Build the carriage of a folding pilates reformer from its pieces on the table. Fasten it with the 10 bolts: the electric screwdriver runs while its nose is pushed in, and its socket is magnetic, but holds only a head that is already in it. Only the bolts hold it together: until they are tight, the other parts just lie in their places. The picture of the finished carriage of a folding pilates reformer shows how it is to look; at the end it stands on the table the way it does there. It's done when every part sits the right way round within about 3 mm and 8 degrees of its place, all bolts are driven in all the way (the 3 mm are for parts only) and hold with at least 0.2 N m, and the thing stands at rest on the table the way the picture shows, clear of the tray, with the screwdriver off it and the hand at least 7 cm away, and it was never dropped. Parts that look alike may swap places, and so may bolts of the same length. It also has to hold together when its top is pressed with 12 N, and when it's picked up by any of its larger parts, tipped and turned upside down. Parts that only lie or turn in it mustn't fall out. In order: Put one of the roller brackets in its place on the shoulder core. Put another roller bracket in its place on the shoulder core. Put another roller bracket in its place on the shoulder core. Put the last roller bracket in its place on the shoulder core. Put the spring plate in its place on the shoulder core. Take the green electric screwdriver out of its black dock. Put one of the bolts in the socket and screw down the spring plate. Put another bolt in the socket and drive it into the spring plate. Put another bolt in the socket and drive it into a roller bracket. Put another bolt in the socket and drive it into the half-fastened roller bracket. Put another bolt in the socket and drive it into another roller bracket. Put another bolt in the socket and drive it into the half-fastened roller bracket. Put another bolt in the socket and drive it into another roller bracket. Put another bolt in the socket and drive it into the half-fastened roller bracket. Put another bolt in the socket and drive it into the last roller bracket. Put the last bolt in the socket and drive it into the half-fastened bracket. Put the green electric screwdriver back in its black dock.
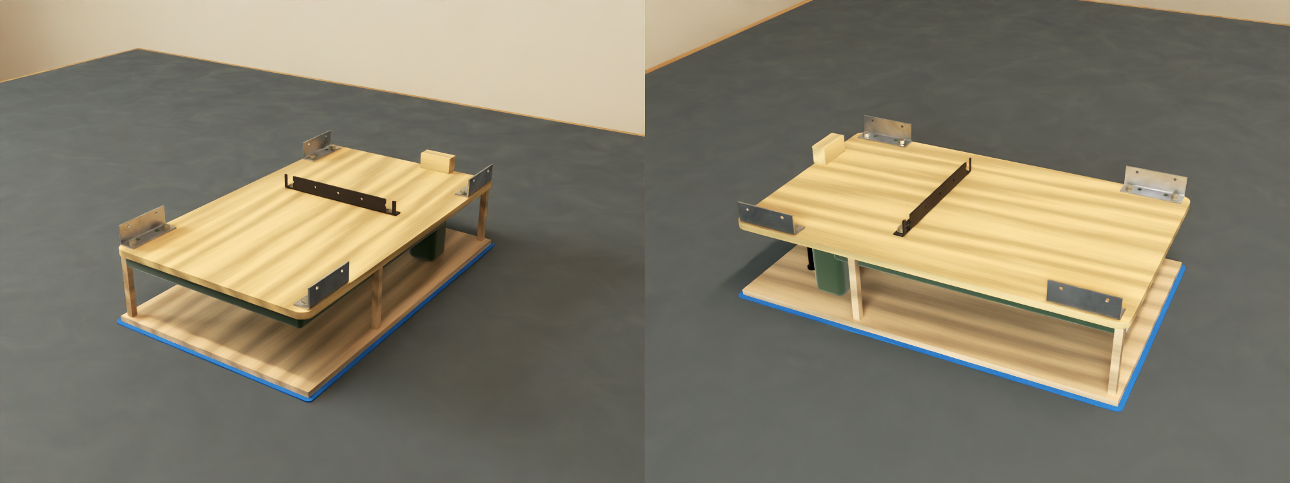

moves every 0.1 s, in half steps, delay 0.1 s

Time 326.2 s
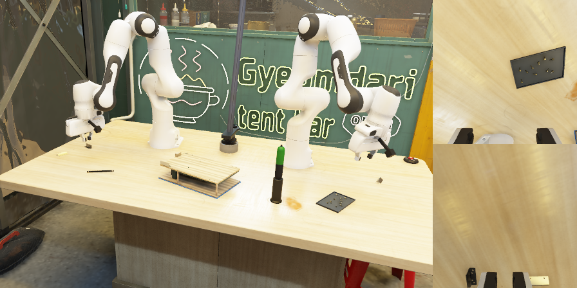C520 R346661686500600499441500419016e412522714 L655640592485598510416493447064e617518670

R471512596501504502500 L577534555504482499500
R479516584 L575538560506482498500
R485520569502502499500 L572542563506482500500
R486520550 L569544567506480500500
R490522531 L564544571506478500500
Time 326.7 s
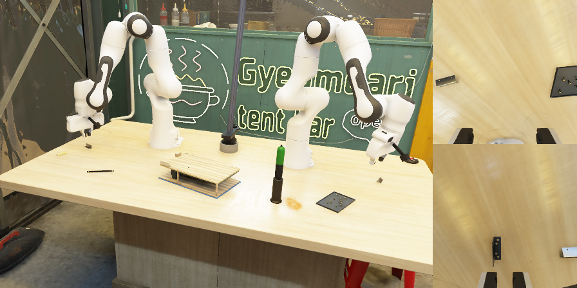C520 R339664707500600499440499420016e406523717 L674648606483598512424494435064e621520662

R493518517 L559546570506480500500
R496516508 L556550567506482500500
R499510503 L548548557506484500500
L540546547506486498500
L529540534504490499500
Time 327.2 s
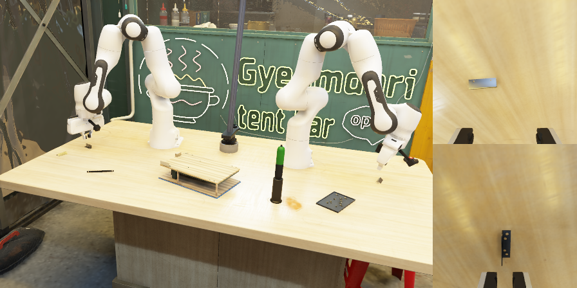C520 R337669713500600500439500420016e401526715 L691662625479597514438498422064e628525648

L521534522502494499500
L513524512501496497500
L504516505
L500508500
L500504500500500500500
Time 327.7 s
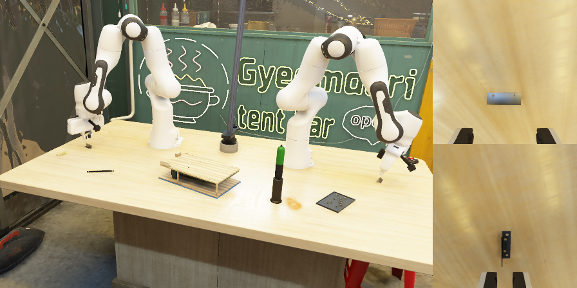C520 R337669713500600500439500421016e401526715 L696670631479597515443500418064e634530641

hold
hold
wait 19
R500502500
R500508500
R503516501
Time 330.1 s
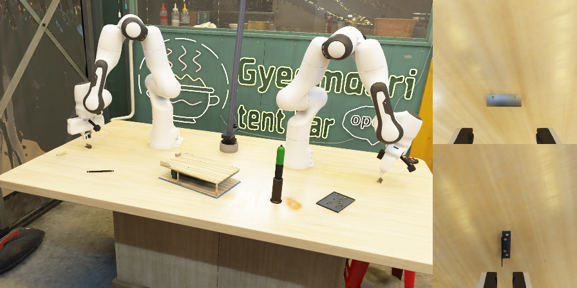C520 R337669713500600500439500421016e401526715 L696670631478597515443500418064e634531640

R503528503e477516483
R504534505500502500500
R503532503
R501526502
R500520500
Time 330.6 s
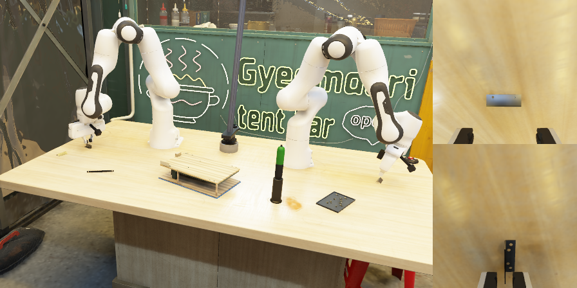C520 R338676714500600500439500421016e395530712 L696670631478597515443500418064e634531640

R501516502
R500508500
R500506500
R500504500
R500504500
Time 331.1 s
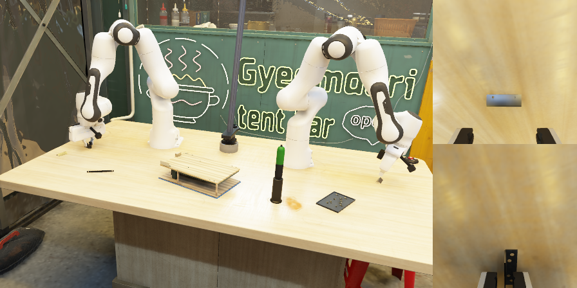C520 R338679714500600500439500421016e391532711 L696670631478597515443500418064e634531640

R500502500
R500502500
hold
hold
R498500501501500502496
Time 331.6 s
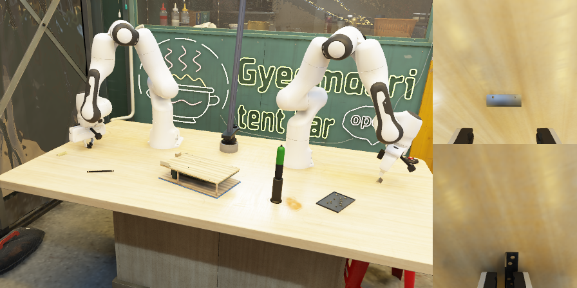C520 R338680714500600500439500421016e391533711 L696670631479597515443500418064e634531640

hold
hold
R500500500500500500497
hold
R500500500499500498497
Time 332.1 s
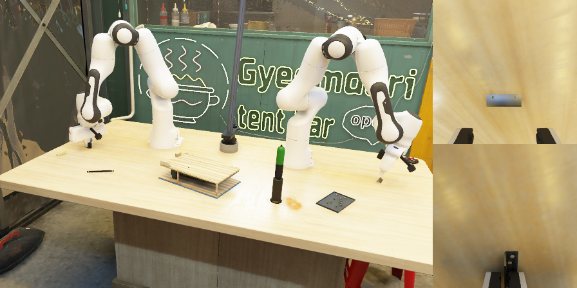C520 R338680714499600501439500421008e391533711 L696670631479597515443500418064e634531640

hold
R500500500500500500500
hold
hold
hold
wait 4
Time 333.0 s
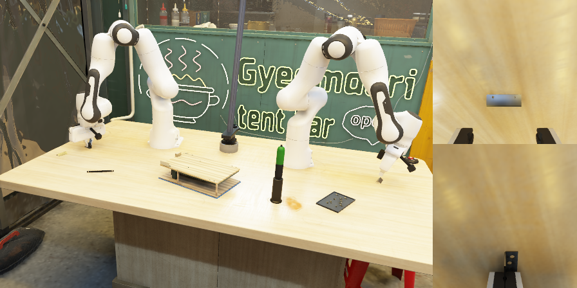C520 R338680714499600500439500421001e391533711 L696670631478597515443500418064e634531640

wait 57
R500496500
R502490499
R501482496
R501476491
R503470480
R507464466
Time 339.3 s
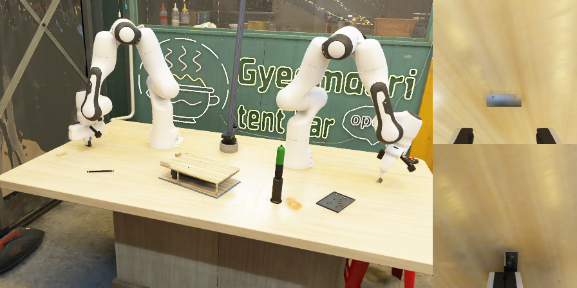C520 R338677713499600500439500421001e394530711 L696670631479597515443500418064e634531641

R511464447500498500500
R513468431
R517474417
R519476406
R522480401
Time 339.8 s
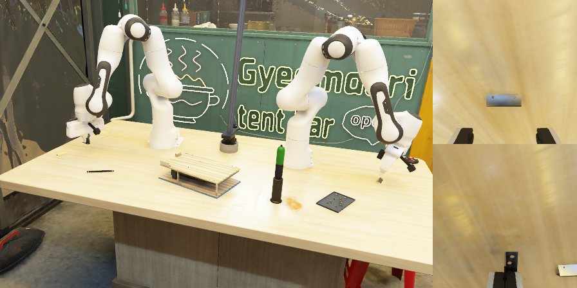C520 R341668698500600500439500421001e405525710 L696670631479597515443500418064e634530641

R522480401500498500500
R525480404
R530478406
R542482415497498499500
R549484423
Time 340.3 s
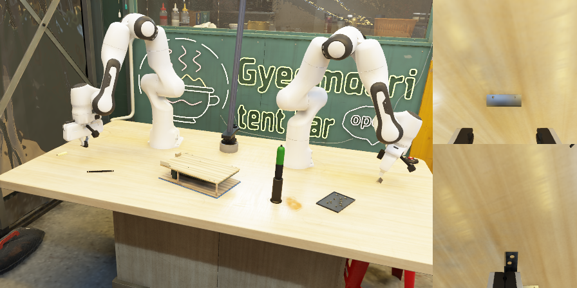C520 R348663673500600501439500421001e411524706 L696670631479597515443500418064e634531640

R562486431
R575484437500498500500
R586486443
R592488450
R595488451
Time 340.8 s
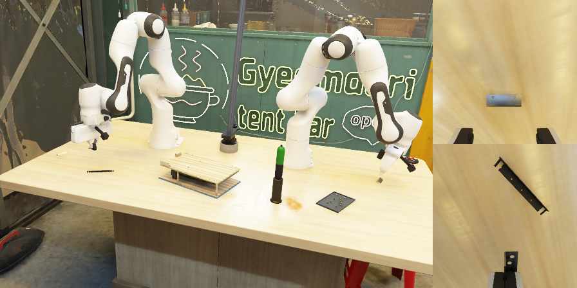C520 R366659655500600500440500420001e419522707 L696670631479597515443500418064e634531640

R592486448
R593486445499498498500
R593486445
R594486447
R593486452
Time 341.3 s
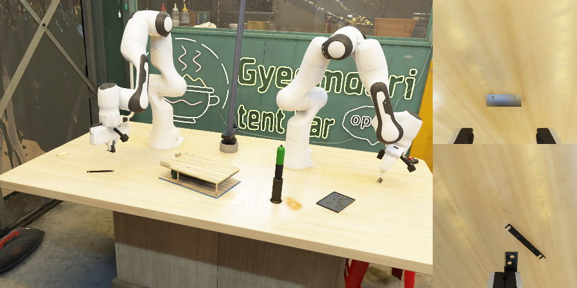C520 R388656642500600500440500420001e425520710 L696670631479597515443500418064e634531640

R595486451
R595488451500498500500
R594488455
R594488460499498498500
R593490469
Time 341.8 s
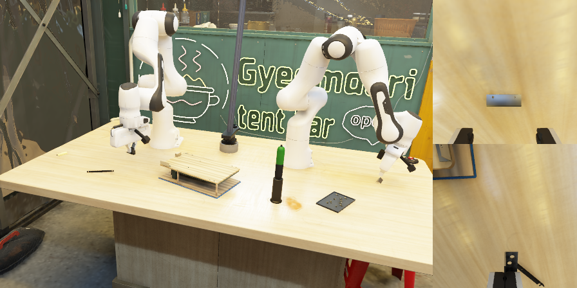C520 R416652628499600500441500419001e431520708 L696670631479597515443500418064e634531640

R594492479
R595494493500498500500
R595498504
R598500512
R602500516499498498500
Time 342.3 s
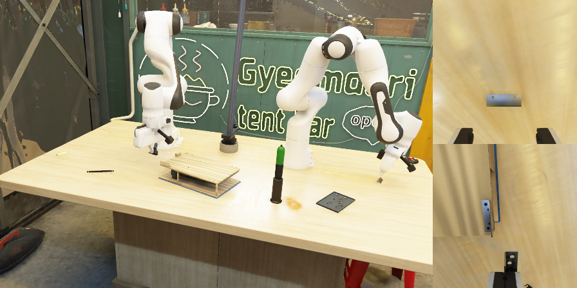C520 R441650624500600500441500419001e436520708 L696670631479597515443500418064e634531640

R606498521
R604500524
R606500521
R605502515500498500500
R605500509
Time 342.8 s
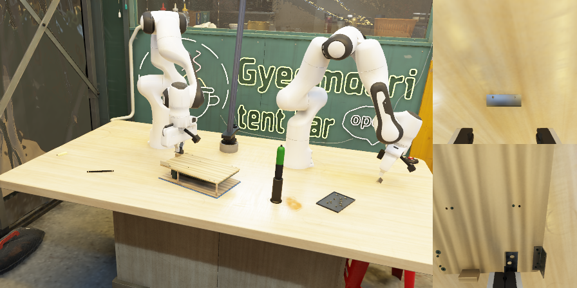C520 R466650629500600500442500419001e442520709 L696670631479597515443500418064e634531640

R603500501499498498500
R599498492
R598496484e534516471
R599496475499498498500
R601498472500496500500
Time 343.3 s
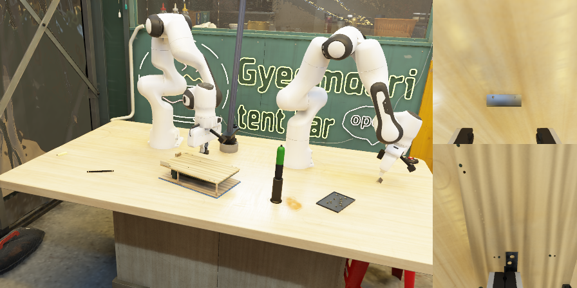C520 R496650629500600500442500418001e449523703 L696670631479597515443500418064e634530641

R593504475
R585508478
R570514481
R556518484
R539520490
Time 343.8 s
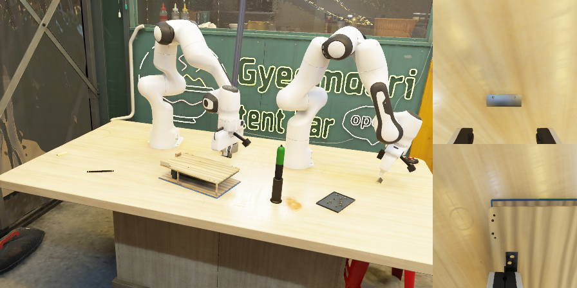C520 R520651623500600500444500417001e458530693 L696670631479597515443500418064e634531640

R523520494499498498500
R509516497
R503512497
hold
R500502500
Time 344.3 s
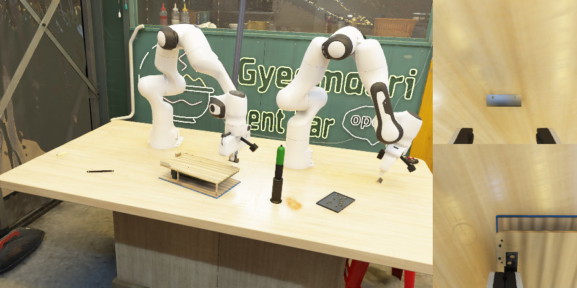C520 R526656622500600500445500417001e462534689 L696670631479597515443500418064e634531640

R498500501
hold
R500500500
hold
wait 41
R501506502
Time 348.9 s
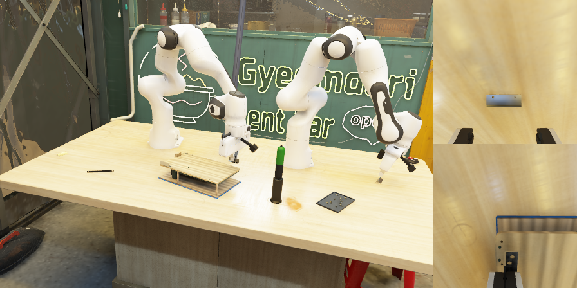C520 R526656622500600500445500417001e462534689 L696670631479597515443500418064e634531640

R502512506
R503518509
R506522511500502500500
R505524509
R505520507501500502500
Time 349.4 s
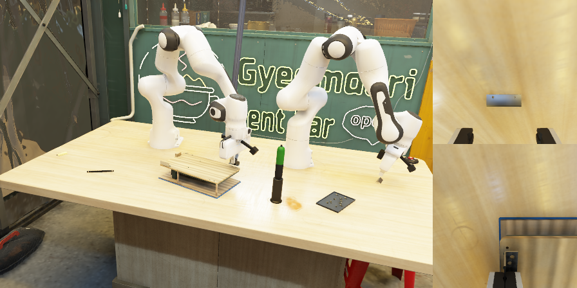C520 R527660623500600500444500417001e463535688 L696670631479597515443500418064e634531640

R501514502
R501510502
R498508501
hold
hold
hold
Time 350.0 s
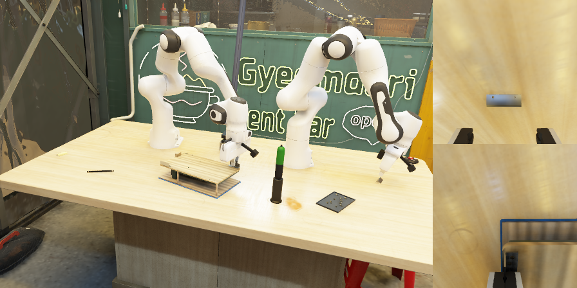C520 R527663624500600500444500417001e465536687 L696670631478597515443500418064e634531640

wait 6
R500506500
hold
hold
R501506502
R501506504
R499506504
hold
R501506502
hold
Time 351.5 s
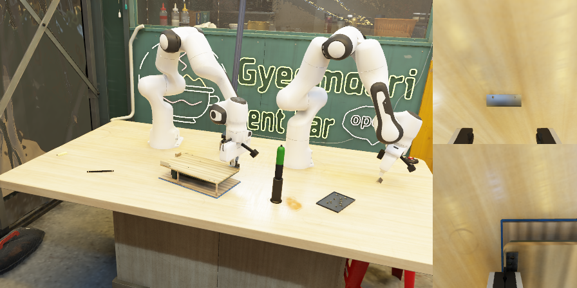C520 R527663624500600500444500417001e465536687 L696670631479597515443500418064e634531640

hold
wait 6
R501502502500500500515
hold
hold
hold
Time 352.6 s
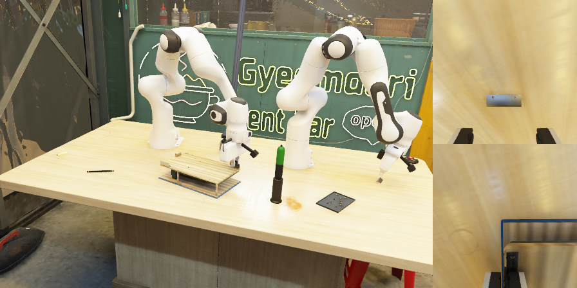C520 R527663624500600500444500417008e465537687 L696670631478597515443500418064e634531640

hold
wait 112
R500498500 L500502500
R500490500 L499506503
R499478498 L499514503
R499468498 L495526504
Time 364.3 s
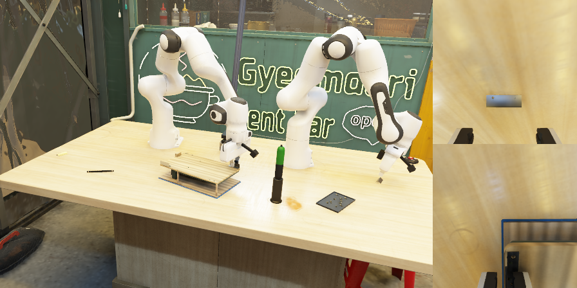C520 R527663624500600500444500417016e465536687 L696671631479597515443500418064e634531640

R499466498 L493534505
R499470498 L494534506
R499480498 L495528504
R500490500 L497520503
L497512499
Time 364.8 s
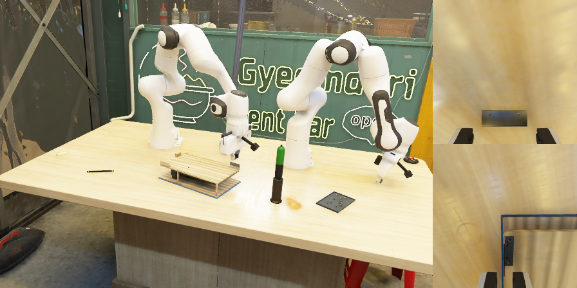C520 R527655624500600500444500417016e462533690 L695678632478596515443500418064e637535636

L500506500
L500504500
hold
L498502501
L499502503
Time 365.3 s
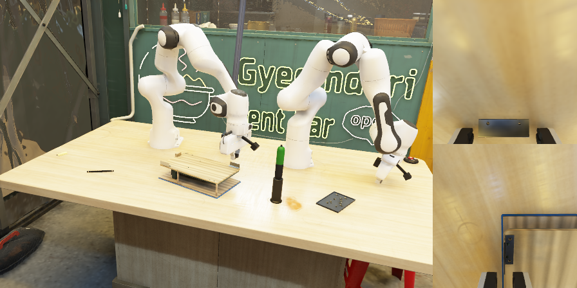C520 R527655624500600500444500417016e462533690 L694680632478597515443500418064e638536634

L501502502500500500496
hold
hold
L500500500500500500496
hold
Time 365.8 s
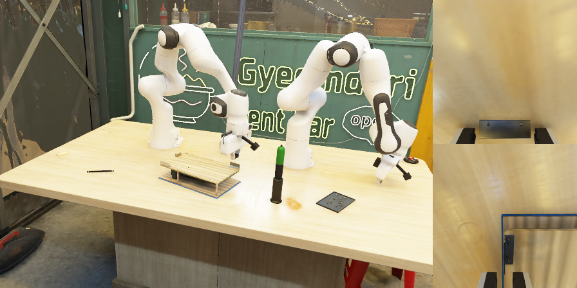C520 R527655624500600500444500417016e462533690 L694681633478597515443500418060e639536634

L500500500500500500496
hold
L500500500500500500496
hold
L500500500500500500496
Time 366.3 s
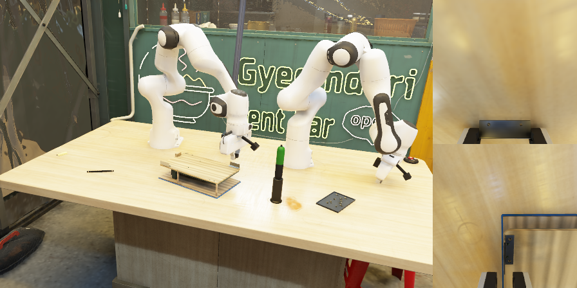C520 R527655624500600500444500417016e462533690 L694681633478597515443500418049e639536634

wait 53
R499498496501500497500 L500496500
R497494492503502497500 L498490501
R493488488506504494500 L497478499498500501500
R491484482512506491500 L497470497498502501500
R483476472515510488500 L491460493497508503500
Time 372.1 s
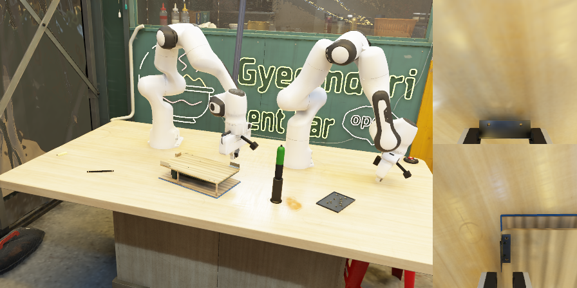C520 R526653622503600503443505418016e461533690 L694678633478597514443499418049e637535636

R479470465518512485500 L483452487494512506500
R477464459521514482500 L477442478491516510500
R476462456523514481500 L470436470490522512500
R477460453525514480500 L462434467488526515500
R477460453527514480500 L457434464485528516500
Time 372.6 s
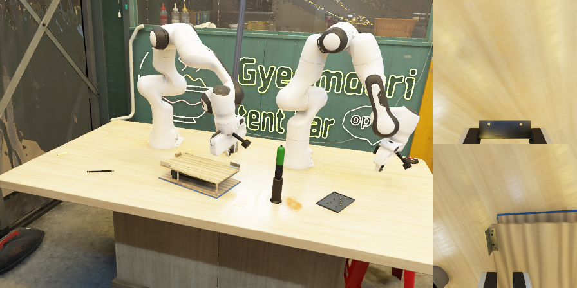C520 R521645612519596520436528428016e455533686 L688663627474596511431489428049e630526648

R475460454527516482500 L455434463483530517500
R473458454528514483500 L454434461480530516500
R473460454528514483500 L453434464480530516500
R472460453528514483500 L453434464480528516500
R472460451530512483500 L454434466479528514500
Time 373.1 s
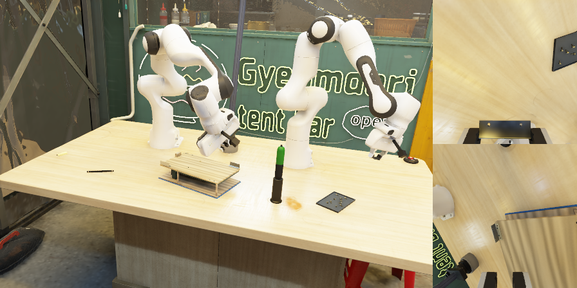C520 R514634600538584539434554447016e448538678 L676646617463593503418469453049e623519666

R472458451531512485500 L454436466479528514500
R472460453531512485500 L450438463479528514500
R476462456529510485500 L445442458479528514500
R480472463527508486500 L438448457477528513500
R490478472526508489500 L431456455474526511500
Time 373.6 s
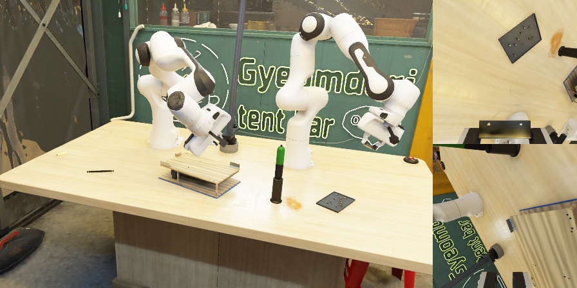C520 R507623588553566554439573471016e443548667 L663630607453588497413453483049e618518680

R498488484520506491500 L424462453474524510500
R504496494514504493500 L419468453474524510500
R510504503509502497500 L417470451474526510500
R512510509506502498500 L411474449474526510500
R512508509 L411474447474524510500
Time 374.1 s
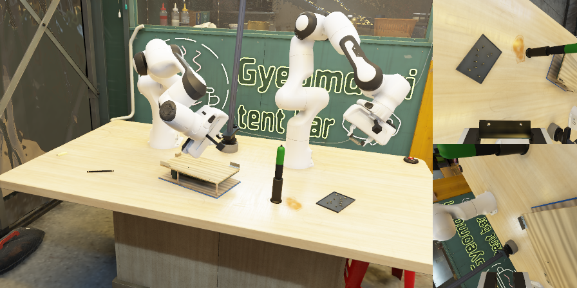C520 R507621585559554560442580484016e441557661 L642621595444582489417446515049e616518688

R507508508 L411474449474524510500
R504504505 L408474457474524510500
L404476463474522510500
L400476466475518507500
L399476468477516506500
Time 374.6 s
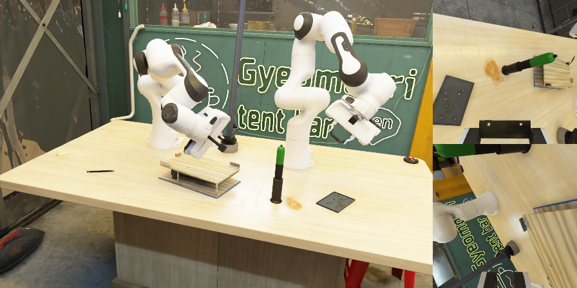C520 R509622587559554560443581485016e441556661 L618614583436575484428447545049e617519691

L397476473479514506500
L396478478479514506500
L395478480479514506500
L396480484481514505500
L395478485480512503500
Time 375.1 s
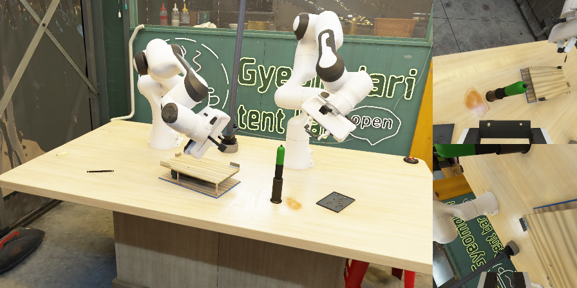C520 R509622587559554560443581485016e441556661 L590608577430569480438455564049e618519693

L395476485478512504500
L394480489479512506500
L397484492481512505500
L397492499482512504500
L402502506484510504500
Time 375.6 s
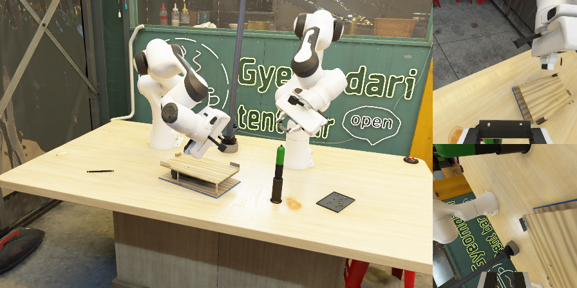C520 R509622587559554560443581485016e441556661 L563603574426563477447467578049e619519690

L405516515484508504500
L411526524484508504500
L418540532486506503500
L423550534488506502500
L424558538489506500500
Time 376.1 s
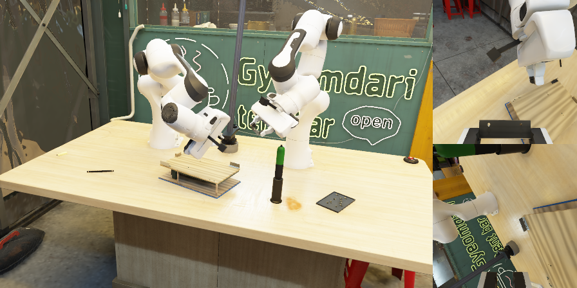C520 R509622587559554560443581485016e441556661 L540609579423558474454477586049e615517682

L425562540489508500500
L427558539490506502500
L434552535491506503500
L444542529492506503500
L457534522494504502500
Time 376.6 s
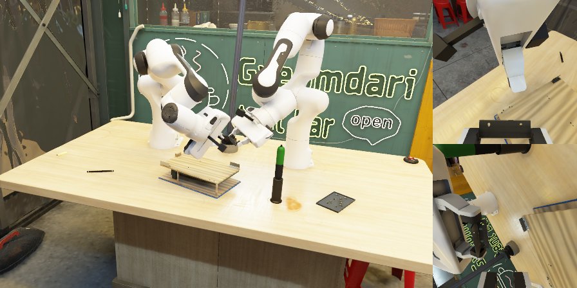C520 R509622587559554560443581485016e441556661 L521624588421555472459486590049e602517671

L469522513496502501500
L478514510496502501500
hold
L496500501
hold
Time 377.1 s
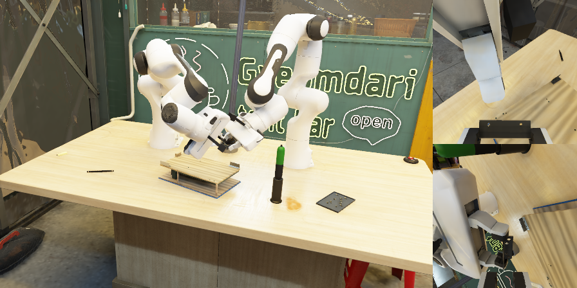C520 R509622587559554560443581485016e441556661 L514628591420553472460489591049e597518667

hold
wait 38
R503502503
R507506508
R514510514501500502500
R520514520
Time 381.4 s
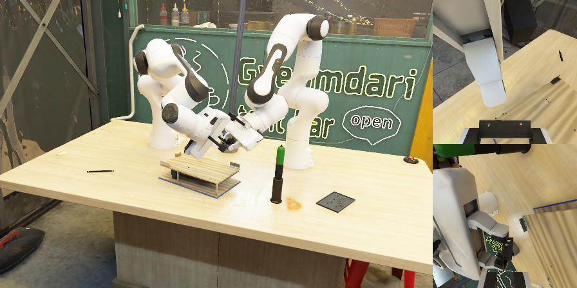C520 R510623587559554560443581485016e441556661 L514628591420553472461488591049e597518667

R522516520
R519514517
R513510512
R507506508
R503504503
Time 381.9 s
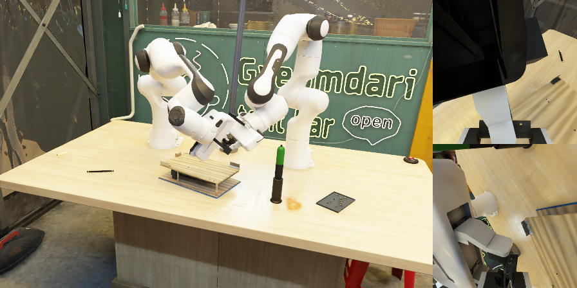C520 R514626592559554560442580485016e443554663 L514628591420553472461488591049e597518667

hold
hold
R500500500500500500496
hold
R500500500500500500496
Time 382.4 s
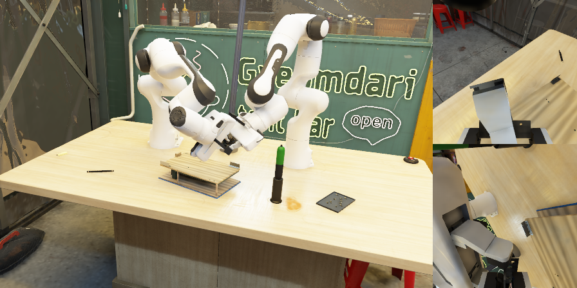C520 R515627592559554560442580485012e443554663 L514628591420553472460488591049e597518667

R500500500500500500497
hold
R500500500500500500497
hold
hold
